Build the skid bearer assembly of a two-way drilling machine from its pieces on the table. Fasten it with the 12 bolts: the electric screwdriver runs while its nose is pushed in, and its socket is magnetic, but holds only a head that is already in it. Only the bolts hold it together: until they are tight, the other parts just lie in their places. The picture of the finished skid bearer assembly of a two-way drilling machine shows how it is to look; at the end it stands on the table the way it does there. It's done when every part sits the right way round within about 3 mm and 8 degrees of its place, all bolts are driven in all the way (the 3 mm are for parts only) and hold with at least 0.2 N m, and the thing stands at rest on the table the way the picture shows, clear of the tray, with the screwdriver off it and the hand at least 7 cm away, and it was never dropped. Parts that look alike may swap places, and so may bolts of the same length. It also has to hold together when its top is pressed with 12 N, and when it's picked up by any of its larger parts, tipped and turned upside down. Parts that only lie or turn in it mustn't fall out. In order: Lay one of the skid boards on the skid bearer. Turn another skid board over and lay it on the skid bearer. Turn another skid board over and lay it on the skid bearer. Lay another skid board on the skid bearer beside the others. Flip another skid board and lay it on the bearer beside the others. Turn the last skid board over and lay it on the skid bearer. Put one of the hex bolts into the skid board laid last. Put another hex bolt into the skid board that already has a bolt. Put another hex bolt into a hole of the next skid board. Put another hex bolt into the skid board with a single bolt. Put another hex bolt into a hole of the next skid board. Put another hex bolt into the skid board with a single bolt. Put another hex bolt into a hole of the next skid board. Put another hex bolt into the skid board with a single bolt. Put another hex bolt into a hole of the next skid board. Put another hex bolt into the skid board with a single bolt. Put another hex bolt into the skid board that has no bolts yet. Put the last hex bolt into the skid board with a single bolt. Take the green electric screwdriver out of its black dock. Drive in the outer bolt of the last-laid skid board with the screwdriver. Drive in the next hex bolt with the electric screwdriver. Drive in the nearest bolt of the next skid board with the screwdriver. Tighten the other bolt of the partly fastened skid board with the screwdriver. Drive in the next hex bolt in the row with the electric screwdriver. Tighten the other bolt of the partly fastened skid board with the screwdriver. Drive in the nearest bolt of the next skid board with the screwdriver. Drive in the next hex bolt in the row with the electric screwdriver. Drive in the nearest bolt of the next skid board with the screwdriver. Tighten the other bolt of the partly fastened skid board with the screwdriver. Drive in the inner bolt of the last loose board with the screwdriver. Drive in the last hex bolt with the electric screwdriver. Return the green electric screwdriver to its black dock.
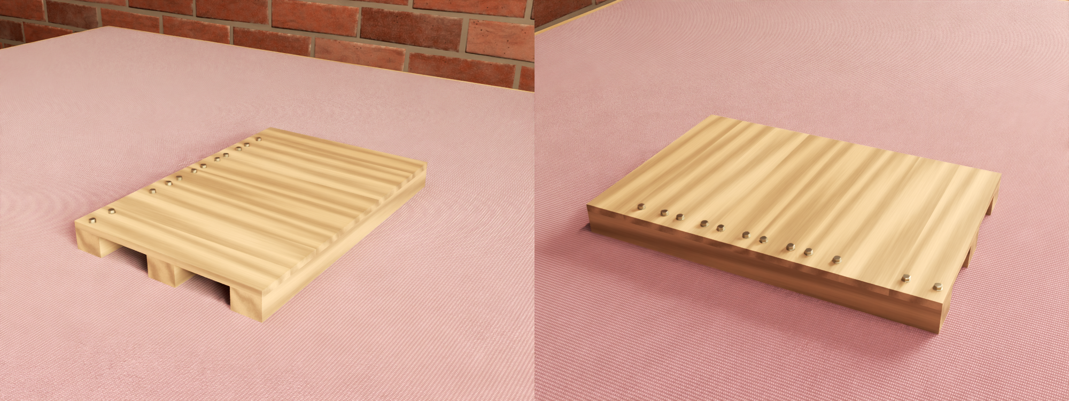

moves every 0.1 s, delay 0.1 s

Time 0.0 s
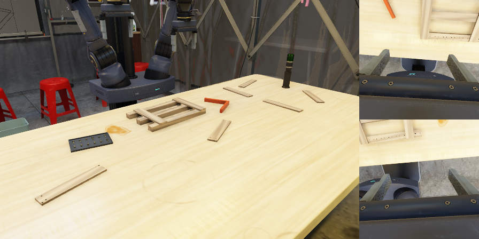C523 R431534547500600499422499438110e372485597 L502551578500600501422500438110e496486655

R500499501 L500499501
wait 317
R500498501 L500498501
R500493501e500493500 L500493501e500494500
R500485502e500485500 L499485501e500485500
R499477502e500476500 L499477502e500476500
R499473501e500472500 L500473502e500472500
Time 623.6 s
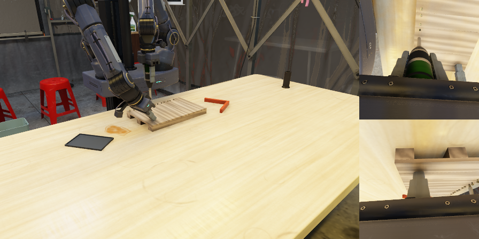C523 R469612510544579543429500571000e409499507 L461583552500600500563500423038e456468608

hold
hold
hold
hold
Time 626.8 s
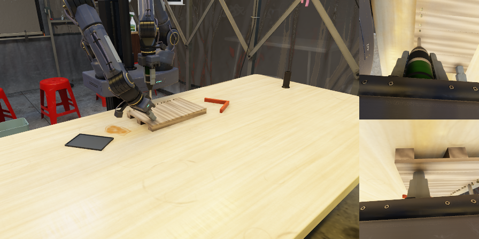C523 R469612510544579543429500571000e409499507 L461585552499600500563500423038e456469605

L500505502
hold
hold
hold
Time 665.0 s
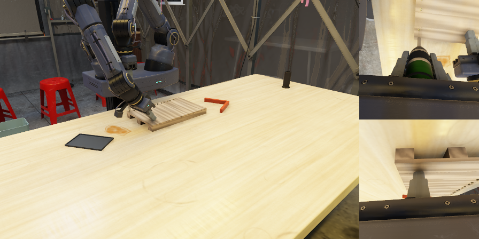C523 R469612509544579544429500571000e409498507 L439582533500600500563500423038e446478598

L500499501
hold
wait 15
L500500501
L500502502
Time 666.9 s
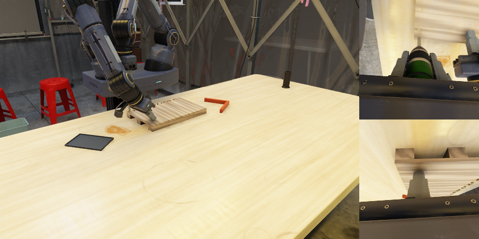C523 R469612509544579543429500571000e409498507 L439582533500600500563500423038e445478598

L499505502
L500506502
L500507501
L501506501
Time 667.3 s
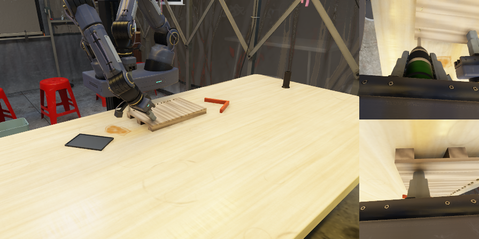C523 R469612509544579543429500571000e409498507 L439584533500600500563500423038e445479597

L500505501
hold
L500504501
L500505501
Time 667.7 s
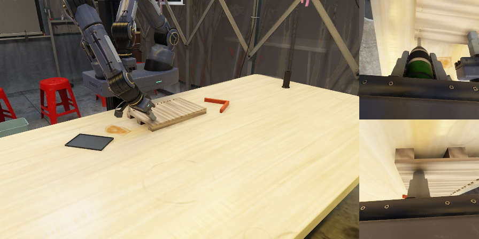C523 R469612509544579543429500571000e409499507 L439585534500600500563500423038e445479596

L501506501
hold
hold
hold
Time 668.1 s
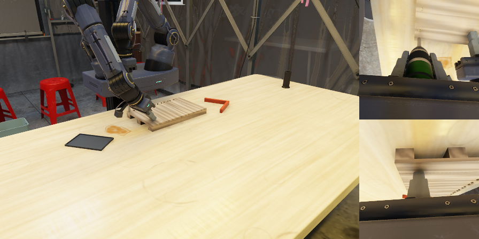C523 R469612509544579543429500571000e409499507 L439585534500600500563500423038e445479596

hold
hold
hold
hold
